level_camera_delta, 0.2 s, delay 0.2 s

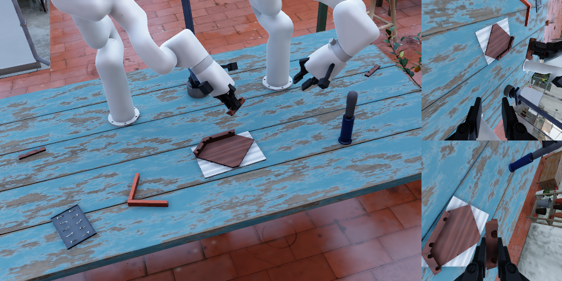R 3 905 1192, 54 80 -24, 60 -57 -56, 16. L 247 874 1251, -67 73 12, -73 -68 6, 32. Camera 1113, -5 67 74, 100 7 0

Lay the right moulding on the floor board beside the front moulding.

R508519509514531508484 L576520550501504494500
